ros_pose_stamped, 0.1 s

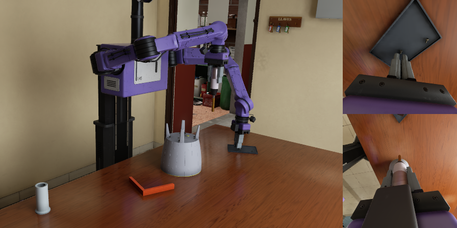R 499 36 377, 0 0 -100, 100 2 0, 35. L 548 227 29, -3 -7 -100, 91 -42 0, 7. Base. Camera 1288 -1297 619, -59 77 -26, 79 62 4
right_pose: {position: {x: 0.4994, y: 0.0364, z: 0.3774}, orientation: {x: 0.700, y: 0.714, z: 0.000, w: 0.003}}
right_gripper: {position: 0.0354}
left_pose: {position: {x: 0.5475, y: 0.2275, z: 0.0286}, orientation: {x: 0.841, y: 0.540, z: -0.031, w: 0.021}}
left_gripper: {position: 0.0071}
base: {forward: 0.0000, left: 0.0000, turn_left: 0.000}

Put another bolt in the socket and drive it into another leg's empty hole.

right_pose: {position: {x: 0.4992, y: 0.0364, z: 0.3789}, orientation: {x: 0.700, y: 0.714, z: 0.001, w: 0.003}}
right_gripper: {position: 0.0249}
left_pose: {position: {x: 0.5469, y: 0.2273, z: 0.0261}, orientation: {x: 0.841, y: 0.540, z: -0.031, w: 0.021}}
left_gripper: {position: 0.0086}
